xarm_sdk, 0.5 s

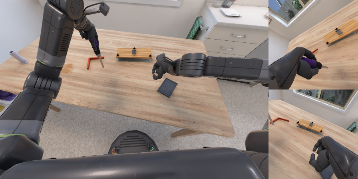R 437 -127 172, 5 37 -93, 100 -8 2, 1, tips 17 35 106, 18 59 107, 7 43 74, -10 40 66, -21 39 60. L 563 174 276, -4 3 -100, -99 -12 4, 23, tips 16 -26 123, 24 -63 125, 7 -64 125, -10 -43 56, -22 -42 51. Base. Head -3 53. Camera 111 0 556, 53 -4 -85, -6 -100 1
right.set_servo_cartesian([437.2, -126.7, 172.5, 179.0, -22.0, 85.5])
right.set_gripper_position(6)
right.move_thumb(17.4, 35.3, 106.2)
right.move_index(18.3, 58.7, 107.3)
right.move_middle(6.6, 43.3, 74.0)
right.move_ring(-9.9, 40.3, 65.9)
right.move_little(-20.8, 39.2, 59.5)
left.set_servo_cartesian([563.4, 174.2, 275.8, 177.7, 2.0, -83.3])
left.set_gripper_position(203)
left.move_thumb(15.6, -25.9, 123.5)
left.move_index(23.7, -63.4, 125.0)
left.move_middle(6.9, -64.2, 125.2)
left.move_ring(-10.2, -43.1, 56.2)
left.move_little(-22.0, -41.8, 50.6)
base.move(0.0, 0.0, 0.0)
head.move(-3.4, 52.8)

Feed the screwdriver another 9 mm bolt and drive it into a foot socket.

right.set_servo_cartesian([437.0, -129.4, 172.2, 179.1, -22.2, 85.5])
right.move_thumb(17.5, 35.2, 106.2)
right.move_index(18.3, 58.8, 107.3)
right.move_middle(6.6, 43.3, 74.1)
right.move_ring(-9.9, 40.3, 66.0)
right.move_little(-20.7, 39.2, 59.6)
left.set_servo_cartesian([563.1, 171.1, 277.3, 177.7, 2.2, -83.3])
left.set_gripper_position(68)
left.move_thumb(16.6, -49.9, 115.5)
left.move_index(22.1, -54.7, 122.5)
left.move_middle(6.3, -53.1, 120.4)
left.move_ring(-10.3, -43.3, 55.9)
left.move_little(-21.6, -41.9, 50.6)
base.move(0.1, -0.7, 0.0)
